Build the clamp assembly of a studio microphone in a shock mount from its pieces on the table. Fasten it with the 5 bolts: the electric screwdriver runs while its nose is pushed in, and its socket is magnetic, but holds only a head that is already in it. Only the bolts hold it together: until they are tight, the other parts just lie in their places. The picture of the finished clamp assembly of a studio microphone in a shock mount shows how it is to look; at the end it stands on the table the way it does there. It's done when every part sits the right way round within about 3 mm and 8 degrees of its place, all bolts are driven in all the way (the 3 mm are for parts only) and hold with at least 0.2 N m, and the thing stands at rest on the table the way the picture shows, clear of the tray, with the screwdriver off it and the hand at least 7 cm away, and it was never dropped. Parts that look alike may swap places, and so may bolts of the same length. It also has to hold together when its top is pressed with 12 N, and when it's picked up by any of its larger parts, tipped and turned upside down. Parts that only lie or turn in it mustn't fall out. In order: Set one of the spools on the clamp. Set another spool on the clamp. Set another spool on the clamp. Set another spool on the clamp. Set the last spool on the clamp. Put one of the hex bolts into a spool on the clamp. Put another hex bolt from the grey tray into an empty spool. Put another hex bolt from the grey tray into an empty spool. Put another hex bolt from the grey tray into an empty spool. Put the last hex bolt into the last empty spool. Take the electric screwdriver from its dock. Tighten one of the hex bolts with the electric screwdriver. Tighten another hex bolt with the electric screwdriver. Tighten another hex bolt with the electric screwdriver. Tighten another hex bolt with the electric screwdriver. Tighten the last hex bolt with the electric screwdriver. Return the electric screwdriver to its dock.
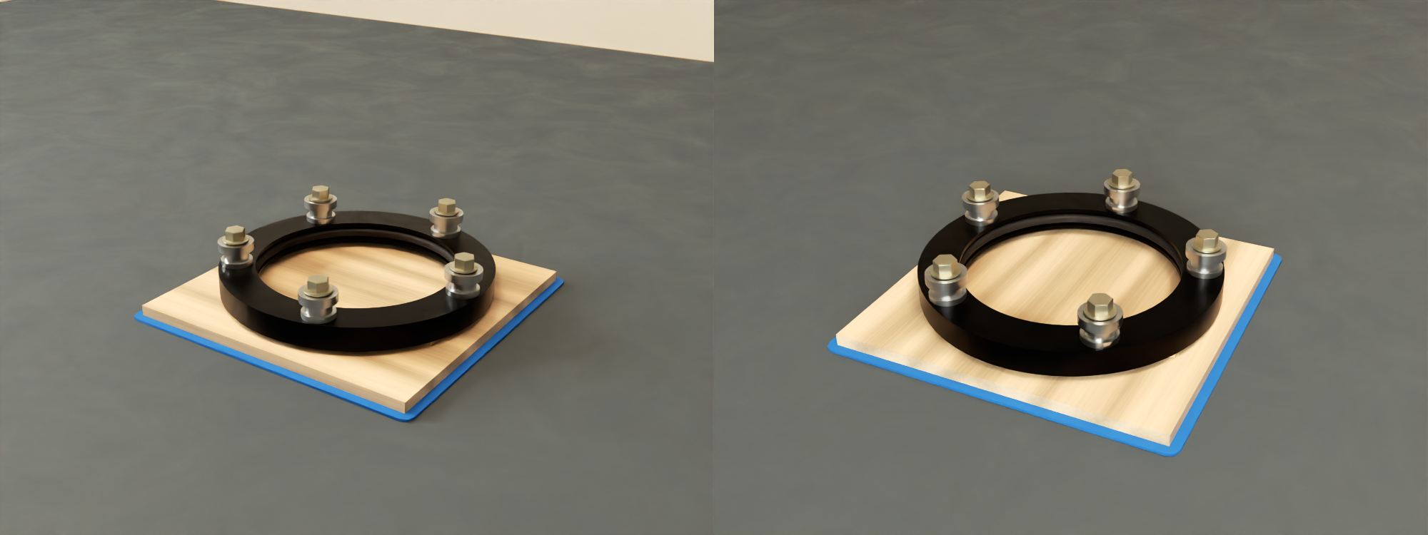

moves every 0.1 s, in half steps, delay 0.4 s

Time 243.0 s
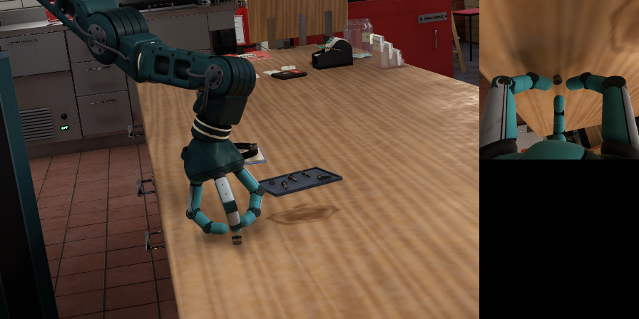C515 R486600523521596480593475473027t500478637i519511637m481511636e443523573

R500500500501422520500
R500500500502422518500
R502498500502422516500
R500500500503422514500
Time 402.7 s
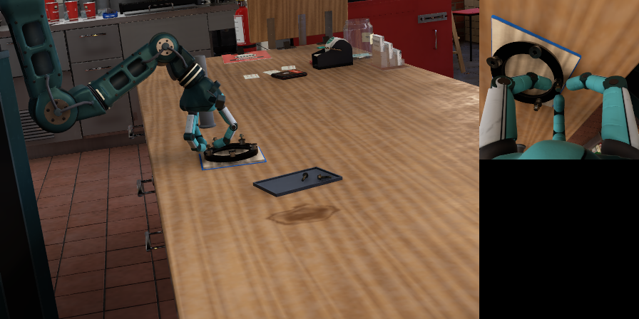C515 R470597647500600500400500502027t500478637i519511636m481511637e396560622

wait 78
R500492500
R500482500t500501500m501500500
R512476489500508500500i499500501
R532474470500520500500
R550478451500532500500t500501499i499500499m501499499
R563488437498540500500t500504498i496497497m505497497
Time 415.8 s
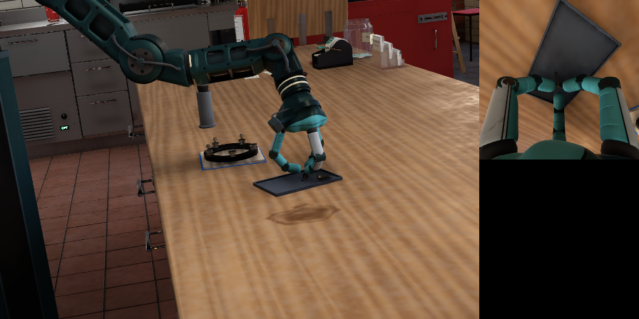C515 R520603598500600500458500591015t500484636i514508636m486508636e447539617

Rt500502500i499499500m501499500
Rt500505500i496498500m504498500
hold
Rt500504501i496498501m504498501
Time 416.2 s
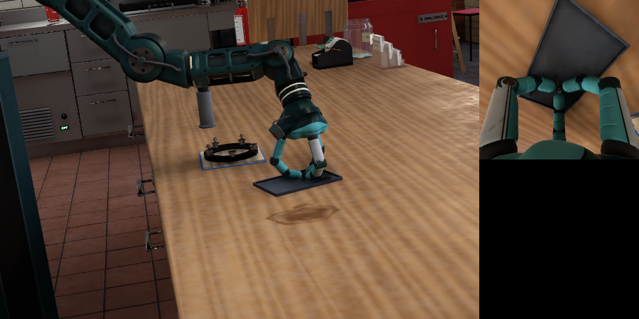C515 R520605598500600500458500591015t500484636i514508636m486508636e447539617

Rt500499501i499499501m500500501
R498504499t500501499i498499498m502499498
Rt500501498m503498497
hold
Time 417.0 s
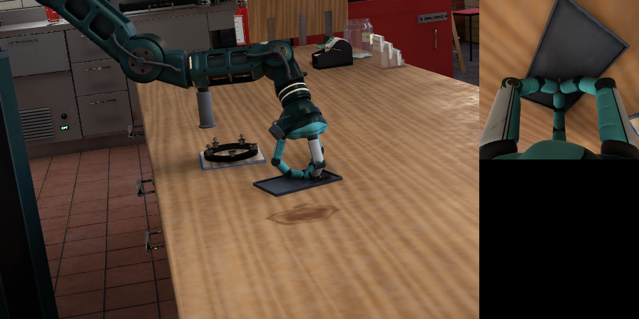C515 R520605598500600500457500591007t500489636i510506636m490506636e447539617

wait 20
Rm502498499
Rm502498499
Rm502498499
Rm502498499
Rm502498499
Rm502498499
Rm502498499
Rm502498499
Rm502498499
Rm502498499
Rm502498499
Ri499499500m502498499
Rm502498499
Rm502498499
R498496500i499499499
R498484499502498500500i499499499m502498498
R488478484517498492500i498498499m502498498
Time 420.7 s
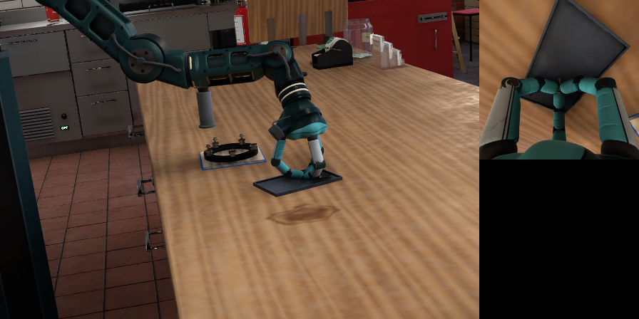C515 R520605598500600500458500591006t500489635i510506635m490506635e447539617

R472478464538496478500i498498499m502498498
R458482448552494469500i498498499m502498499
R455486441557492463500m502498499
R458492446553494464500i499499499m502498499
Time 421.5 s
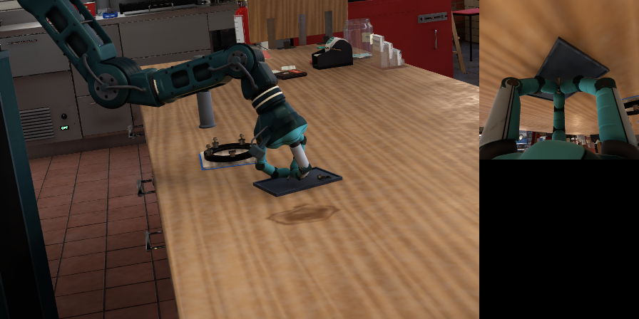C515 R512600589520592535451479584006t500489635i510506636m490506636e431549606

R499512496500500500500i498498499m502498499
R499508494i498498499m502498499
R498504492i499498498m502498498
R498500492m502497498
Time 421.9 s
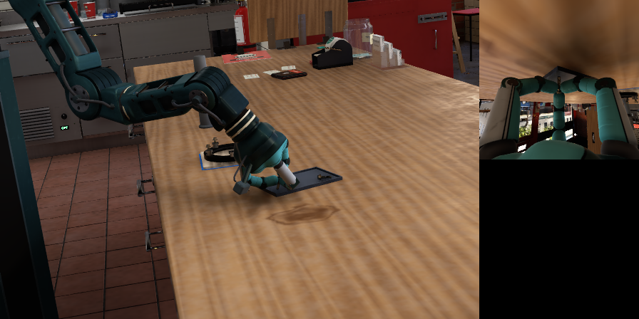C515 R508600582532577555445468577006t500489635i510506636m490506635e423551599

R496498493m502497498
R494498493i499499499m503497498
R494498493m503497498
R494498491m502497499
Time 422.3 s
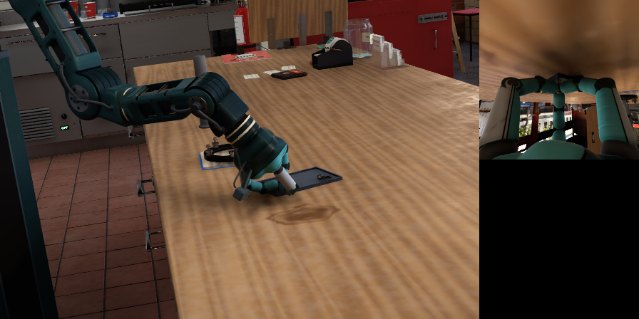C515 R507602581533577555445468577006t500489635i510506636m490506636e423551599

R494498491i498498498m502497498
R496500493m502497498
R497502495i499499499m502497498
R497502497493500506500m502497499
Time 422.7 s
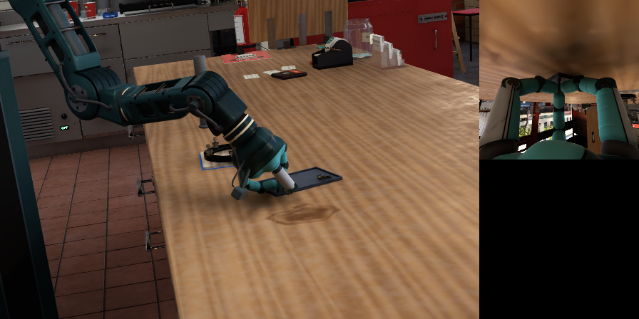C515 R507601580533577555445468577007t500489635i510506636m489506635e423551598

R498502499479500513500m503497499
R498502500469500518500m503497499
R499502504468500520500m503497498
R501502504468500520500i499499500m503497498
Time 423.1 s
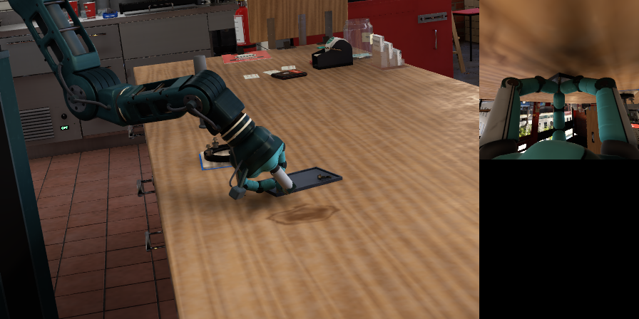C515 R506600578533577555445468577006t500489635i509505635m489506635e423551598

R500504502468500520500i499499500m502497499
R500504502470500520500i499499500m502497499
R501502504470500520500m502497499
R501504504468500520500m502498499
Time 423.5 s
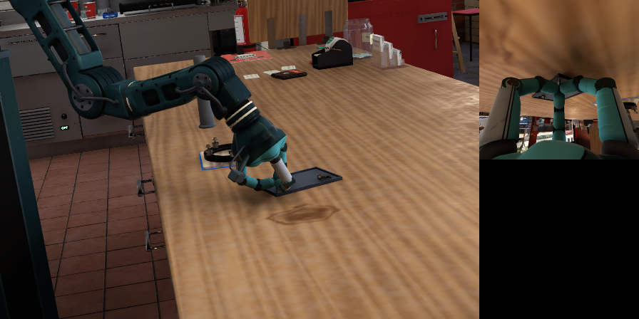C515 R505600578524589539448478582006t500489635i509505635m489506635e425551601

R503504503468500520500m501498500
R501504504477500516500i499499500m500499500
R500504502489498507500t500499501i501501501m498501502
Rt500501500i499499500m500500501
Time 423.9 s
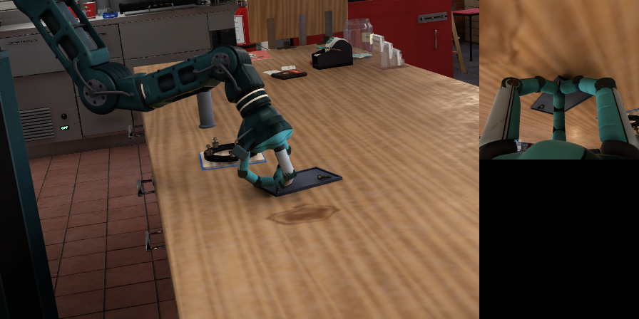C515 R505600577512597520450489586006t500489635i510506635m490506635e429550606

Ri498499499m501499500
hold
hold
hold
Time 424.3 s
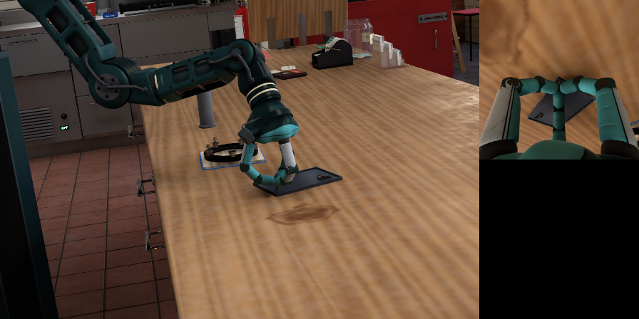C515 R505600577500600500450500587005t500489635i510506635m491505634e433549609

Rt500501499
hold
hold
hold
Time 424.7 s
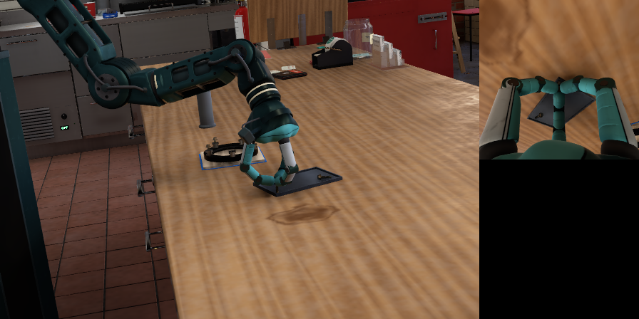C515 R505600577501600500450500587005t500489635i509505635m491505634e432549609

hold
hold
hold
hold
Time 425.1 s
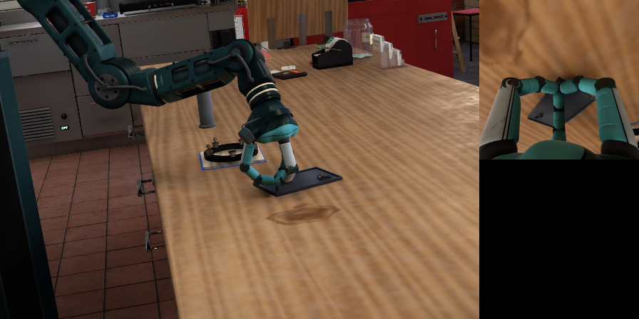C515 R505600577501600500450500587005t500489635i509505635m491505634e432549609

hold
Ri497499499
hold
hold
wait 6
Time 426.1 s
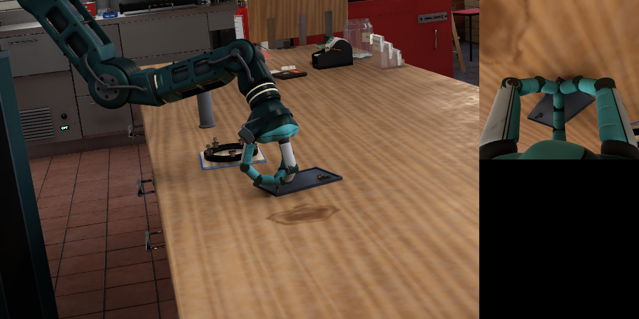C515 R505600577500600500450500587005t500489635i509505635m491505634e432549609

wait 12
R500502500
R500492500
R500478502
R499454511500498500500
R496436526500492500500
R493446557500480500500
R490466587500470502500
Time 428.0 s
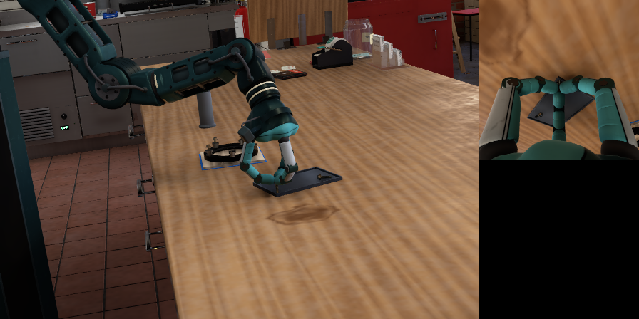C515 R505599577500600500450500587005t500489635i509505636m491505634e432549609

R490480601500466502500
R491486605500466500500
R488490604500466500500
R488492602500466502500i498499498
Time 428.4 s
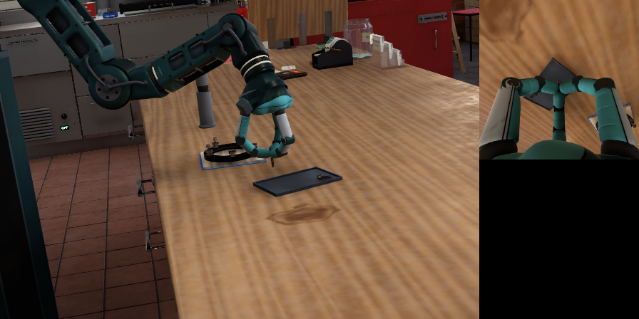C515 R504588586501600500441500581005t500489635i509505636m491505634e432549611

R488496604502466501500
R488498604502466500500
R488502602500466500500
R488506602500466502500
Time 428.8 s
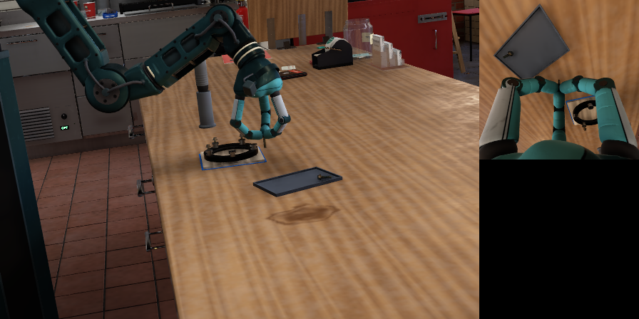C515 R502585606501600499424501566005t500489635i509505636m491505634e427552619

R489508599502468501500
R491510591502470500500
R495520563502478500500
R497530532502488500500
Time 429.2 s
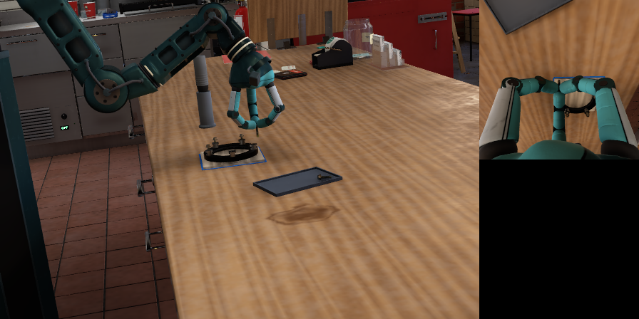C515 R499584629500600499410501544005t500489635i509505636m491505634e423554626

R499530511
R499524502
R500514500
hold
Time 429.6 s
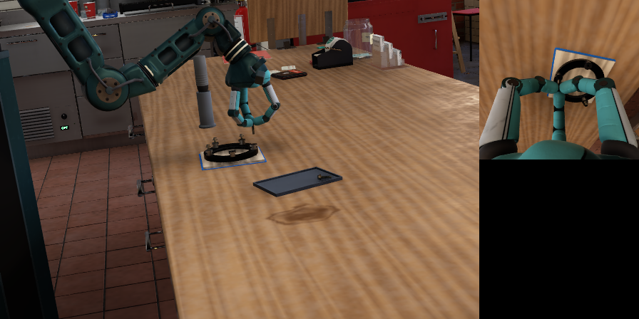C515 R496588649500600499402500522005t500489635i509505636m491505634e422554632

Rm501498499
hold
Rm501498500
Rm501498500
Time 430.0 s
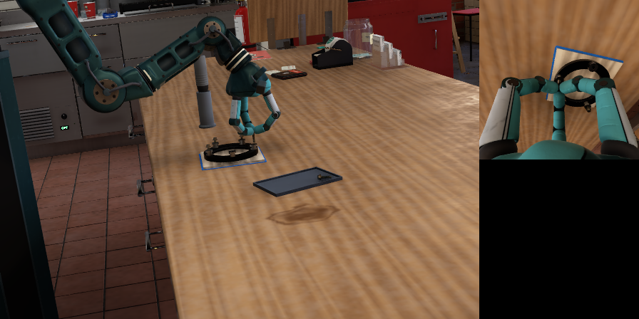C515 R496592650500600500402500521005t500489635i509505636m491505634e420554631

Rm501498500
hold
hold
hold
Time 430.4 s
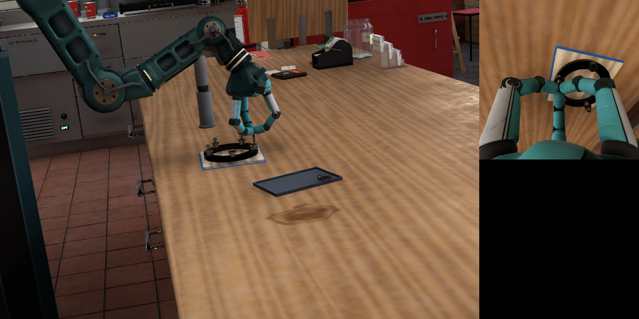C515 R496592650500600500402500521004t500489635i509505636m491505635e420555631

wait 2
Rm501498500
Rm501498500
Rm501498499
Rm501498499
Rm501498499
Rm501498499
Rt500501500m501498500
Rm501498500
Rm501498499
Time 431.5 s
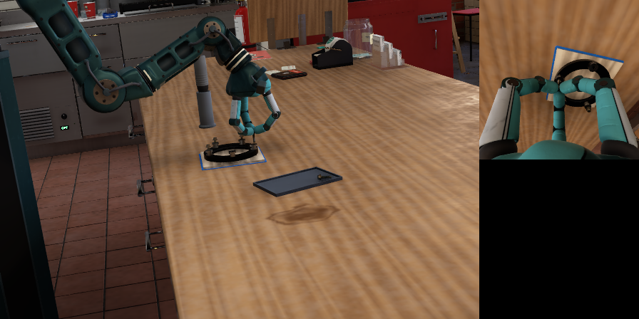C515 R496592650500600500402500521004t500489635i509505636m491505635e420555631

Rm501498499
Rm501498499
Rm501498499
Rm501498499
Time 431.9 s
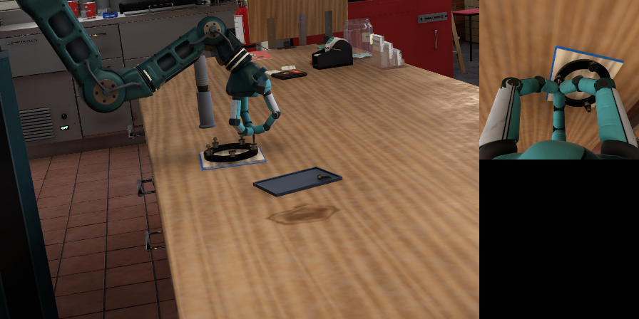C515 R496592650500600500402500521004t500489636i509505636m491505635e420555631

Rm501498499
Rm501498499
Rm501498499
Rm501498499
Rm501498499
Rm501498499
Rm501498499
Rm501498499
Rm501498499
Rm501498499
Rm501498499
Rt500501499m501498499
Rm501498499
Rm501498499
R498502500m501498499
R497504503m501498499
R497504503m501498499
Rm501498499
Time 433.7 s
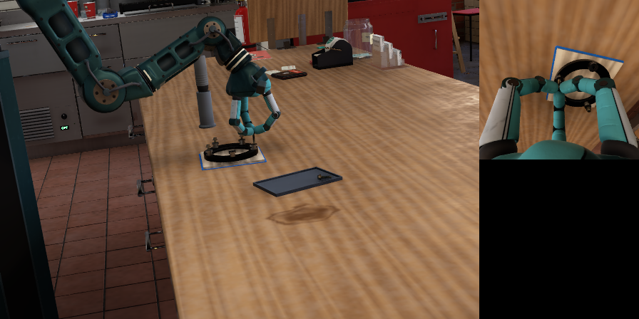C515 R496592650500600500402500521004t500489636i509505636m491505635e420555631

R498502500m501498499
R500504500m501498499
R500504500m501498499
R500504500i499499499m500498500
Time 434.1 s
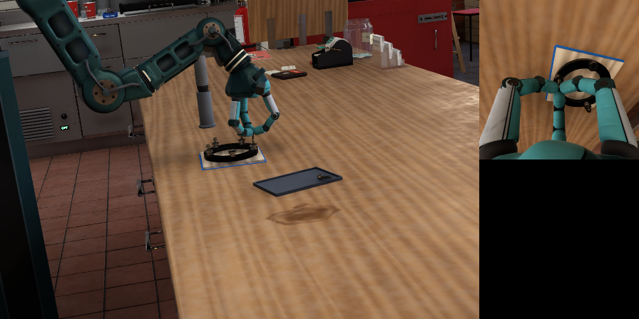C515 R496593650500600500402500521004t500489636i509505636m491505635e420555631

R500506500m500498500
Rm500498500
Rm500498500
Rm500498500
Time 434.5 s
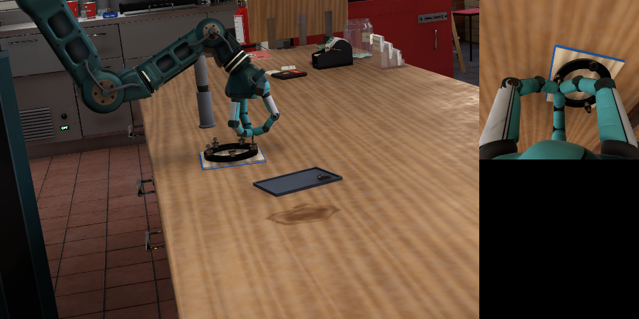C515 R496593650501600500402501521004t500489636i509505635m491505634e419555631

Rm500498500
Rm500498500
Rm500498500
Rm500498500
Rm500498500
Rm500498500
Rm500498500
Rm500498500
Rm500498500
Rm500498500
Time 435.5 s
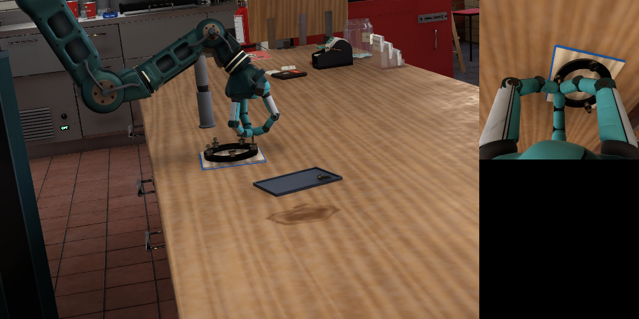C515 R496593650501600500402501522005t500489635i509505635m491505634e419555631

Rm500498500
Rm500498500
Rm500498500
Rm500498500
Rm500498500
Rm500498500
Rm500498500
Ri498499499
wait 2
R500502500t500501500
Ri498499499
Rt500501500m501499500
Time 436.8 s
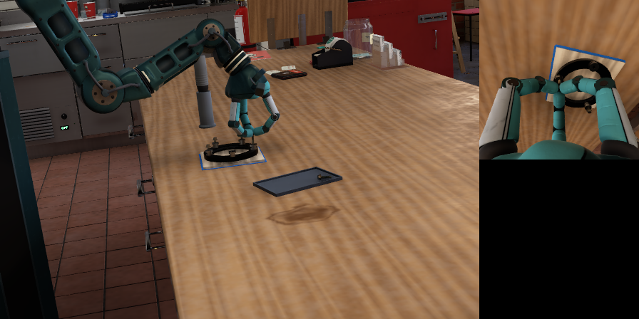C515 R496593650501600500402501522004t500489635i509505635m491505634e419555631

hold
hold
Ri498499499m502499500
hold
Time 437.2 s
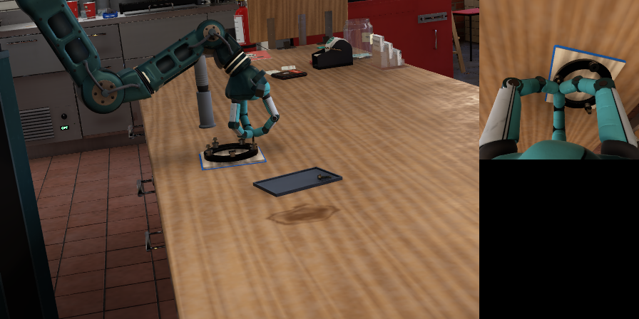C515 R496594650500600500402500521003t500490635i508505635m492505634e419555631

Rt500502499
Ri497498498
hold
hold
Rt500501499i498499498
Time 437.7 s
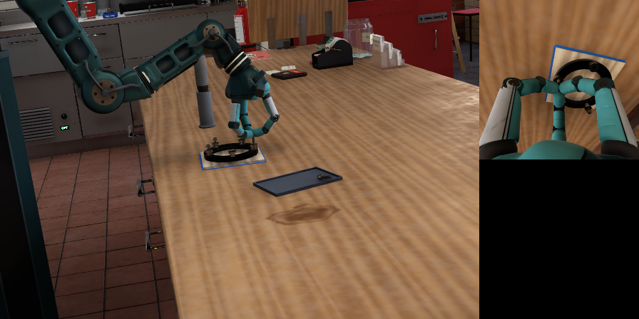C515 R496594650500600500402500521003t500490636i508505636m492505635e419555631

Rm501500499
hold
hold
hold
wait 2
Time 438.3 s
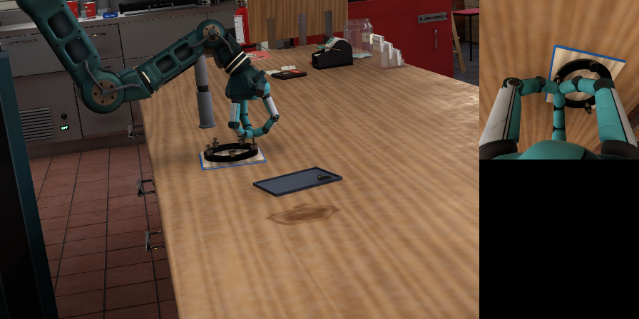C515 R496594650500600500402500521003t500490636i508505636m492505635e419555631

hold
R500498500
R502498501
Ri498498498
hold
R500502500
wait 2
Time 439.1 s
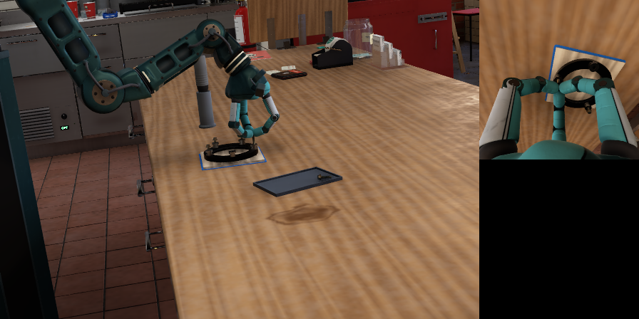C515 R496594650500600500402500521003t500490636i508505636m492505635e420555631

hold
hold
hold
hold
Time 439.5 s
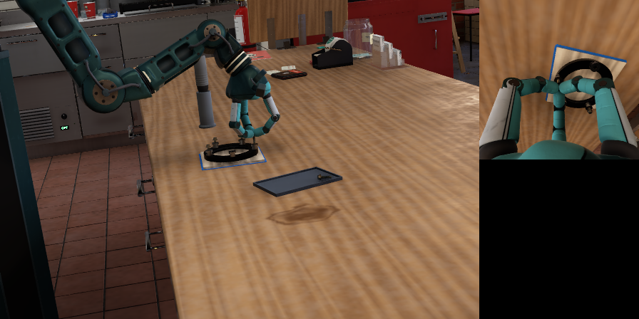C515 R496594651500600500402500521003t500490636i508505636m492505635e420555631

hold
hold
hold
hold
Ri498498498
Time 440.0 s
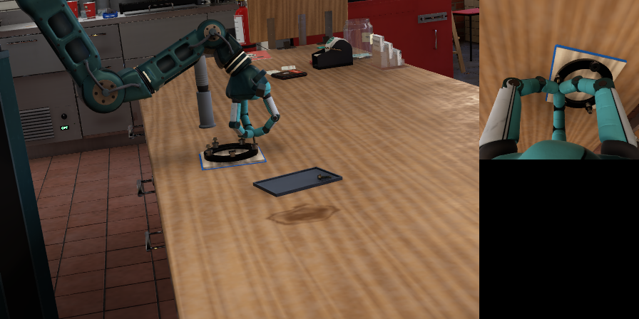C515 R496594651500600500402500521003t500490636i508505636m492505635e420555631

Ri498498498
Ri498498498
Ri498498498
Ri498498498
Ri498498498
Ri498498498
Ri498498498
Ri498498498
Ri498498498
Ri498498498
Ri498498498
Ri498498498
Ri498498498
Ri498498498
Ri498498498
Ri498498498
Ri498498498
Ri498498498
Ri498498498
Ri498498498
Ri498498498m501499499
Ri498498498
Ri498498498
Ri498498498
Ri498498498
Ri498498498
Ri498498498
Ri498498498
Ri498498498
R500502500500500502500i498498498
R498504499502500501500i498498498
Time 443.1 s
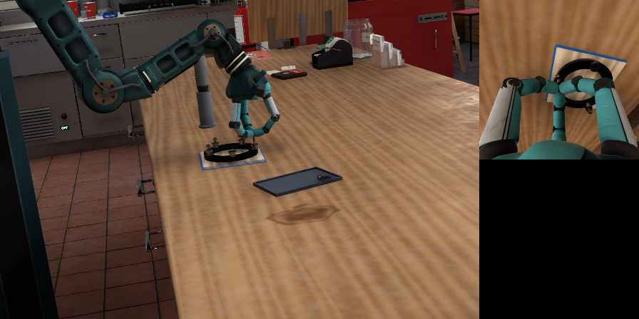C515 R496594651500600500402500521003t500490636i508505636m492505635e420555631

R498506499504500501500i498498498
R498508499502500501500i498498498
R498506499502500501500i498498498
R498506500i498498498
R500506500i498498498
R500506500i498498498m501499499
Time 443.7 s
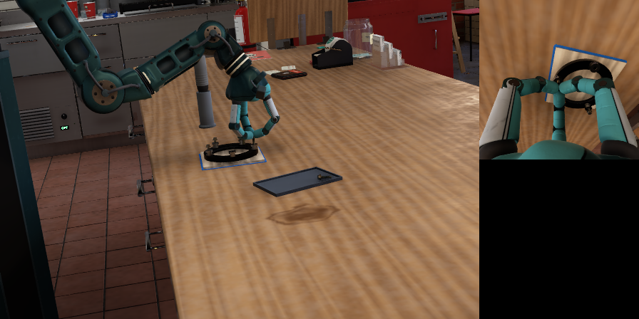C515 R496595650499600502402499521003t500490636i508505636m492505634e419555631

R500504500i498498498m501499499
R500504500i498498498m501499499
Rt500501500i499499499m501499500
Rt500501500i500500501m501500500
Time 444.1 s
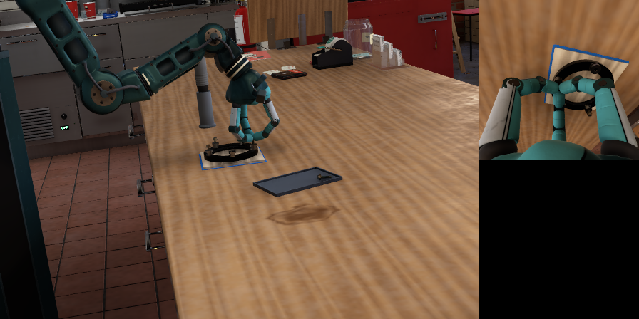C515 R495596650499600503402498521003t500490636i508505636m492505634e419555631

Rt500499500i501501500m499501500
Rt500498500i502501500m498501500
Rt500497500i502501500m497502500
Rt500496500i503502500m497502500
